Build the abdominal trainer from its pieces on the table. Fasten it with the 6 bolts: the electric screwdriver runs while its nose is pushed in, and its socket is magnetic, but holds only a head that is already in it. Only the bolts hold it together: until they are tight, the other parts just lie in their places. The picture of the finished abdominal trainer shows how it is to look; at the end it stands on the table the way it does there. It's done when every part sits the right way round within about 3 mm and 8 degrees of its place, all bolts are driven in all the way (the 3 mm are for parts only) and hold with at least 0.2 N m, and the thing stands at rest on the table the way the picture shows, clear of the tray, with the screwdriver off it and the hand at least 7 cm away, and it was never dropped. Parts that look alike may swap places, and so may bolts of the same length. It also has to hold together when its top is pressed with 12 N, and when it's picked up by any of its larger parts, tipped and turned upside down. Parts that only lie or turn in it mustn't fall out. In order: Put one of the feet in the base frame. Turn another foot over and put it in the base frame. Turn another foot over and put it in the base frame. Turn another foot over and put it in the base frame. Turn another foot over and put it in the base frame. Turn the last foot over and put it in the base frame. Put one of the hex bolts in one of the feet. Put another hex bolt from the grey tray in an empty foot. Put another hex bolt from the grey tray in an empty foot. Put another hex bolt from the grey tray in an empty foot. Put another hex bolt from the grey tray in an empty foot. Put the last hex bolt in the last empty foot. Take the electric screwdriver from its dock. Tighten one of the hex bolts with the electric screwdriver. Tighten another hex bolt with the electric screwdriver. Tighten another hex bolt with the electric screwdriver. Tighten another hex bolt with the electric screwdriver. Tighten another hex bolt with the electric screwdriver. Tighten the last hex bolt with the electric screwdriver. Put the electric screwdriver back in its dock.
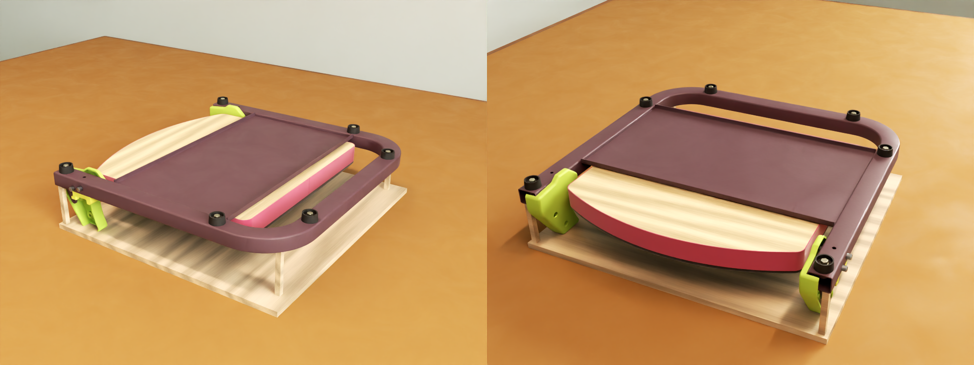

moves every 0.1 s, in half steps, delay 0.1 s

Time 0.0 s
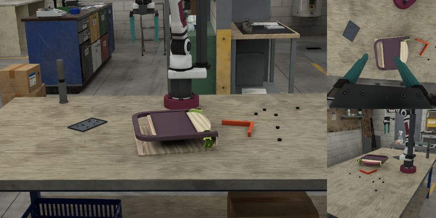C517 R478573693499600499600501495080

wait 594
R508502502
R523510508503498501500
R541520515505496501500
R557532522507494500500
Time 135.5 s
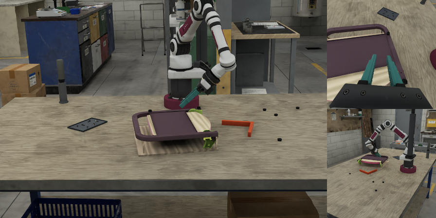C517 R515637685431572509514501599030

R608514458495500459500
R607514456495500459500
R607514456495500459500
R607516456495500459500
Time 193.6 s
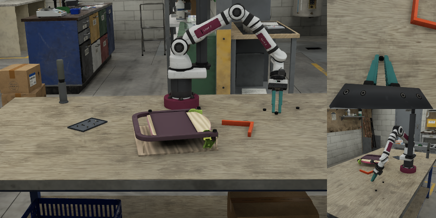C517 R618660725490585449401498516015

R500496500460504507500
R498496501462504506500
R499496503461504504500
R499496503464504505500
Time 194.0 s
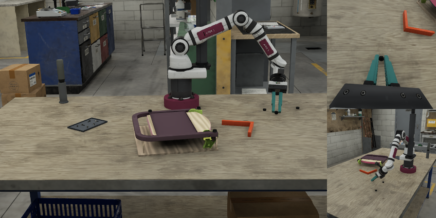C517 R618658724484568428402498520015

R499496503468504505500
R501498502472502504500
R501502502476502502500
R498504501480502502500
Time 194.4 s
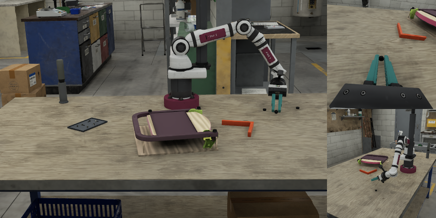C517 R618657724480549415403500523015

R500508500485502502500
R500510500
hold
hold
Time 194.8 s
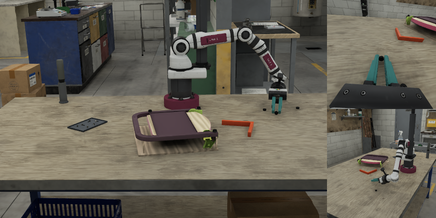C517 R618659724478539410403501524015

R500500500500500500500
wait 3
R501502502
hold
R500502500
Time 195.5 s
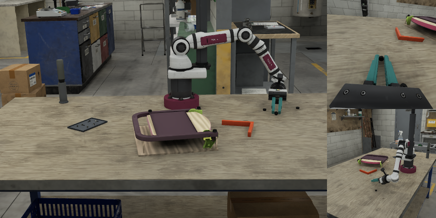C517 R618659724478539410403501524015

R499502498
R499504498
hold
R500504500
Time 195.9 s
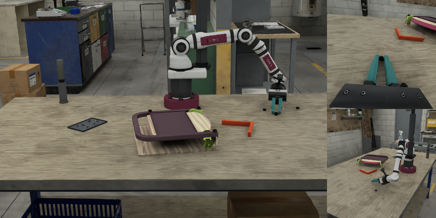C517 R618660724478539410403501524015

R500504500
R500504500
R500500500
hold
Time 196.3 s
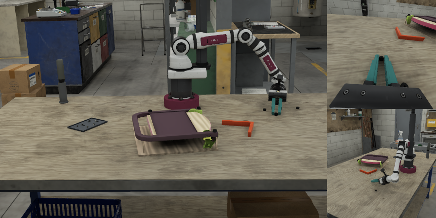C517 R618660724478538410403502524015

hold
hold
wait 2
R502500499500500500514
R502500499500500500506
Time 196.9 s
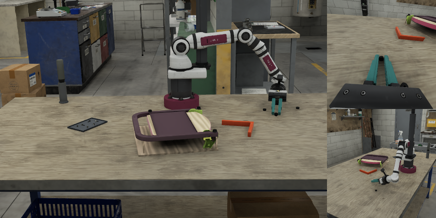C517 R618660724478539410403501524015

R500500500
hold
hold
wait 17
R500494500500500500509
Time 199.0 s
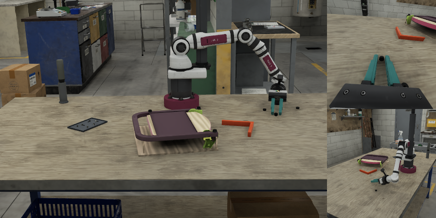C517 R618660724478539410403501524021

R498486501
R500478500502500499500
R499476498508500498500
R501480497517500497500
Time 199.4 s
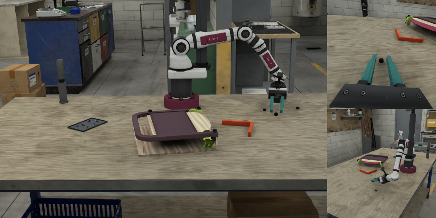C517 R618657724479540411403502524030

R501486497525500495500
R500490496531500494500
R500494496534500492500
R499496498536502491500
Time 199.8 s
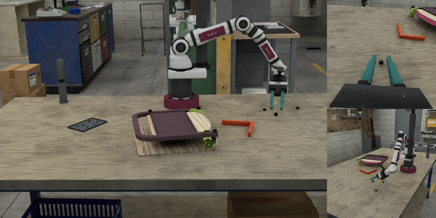C517 R618654724481557420403501524030

R499498498537502492500
R499498498539500491500
R501500497539500491500
R499500498538500490500
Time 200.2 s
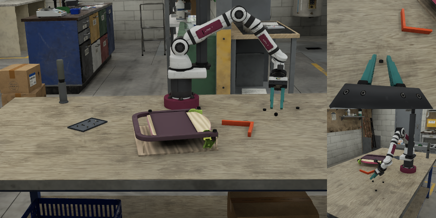C517 R618654724486577438403502524030

R499502498536500491500
R499502498537500492500
R500502500539500491500
R501500502539500491500
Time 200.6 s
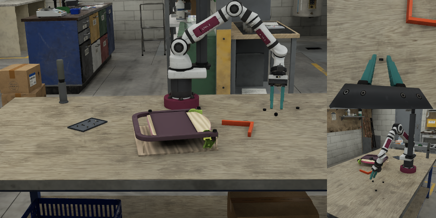C517 R618655724491591461403501525030

R498502501536500491500
R500502500536500491500
R499502498539502491500
R500502500539500491500
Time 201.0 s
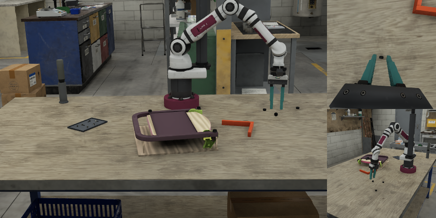C517 R618655725498599486403501525030

R501502502538500490500
R501502502536500491500
R500502500536500491500
R502504499534500492500
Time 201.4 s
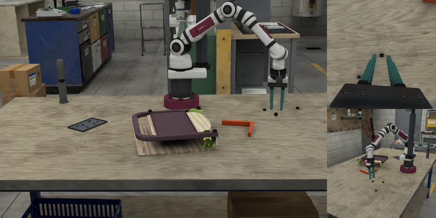C517 R618655725505599513403501526030

R502504499532500491500
R500506500528500493500
R499508498522500494500
R500512500516500495500
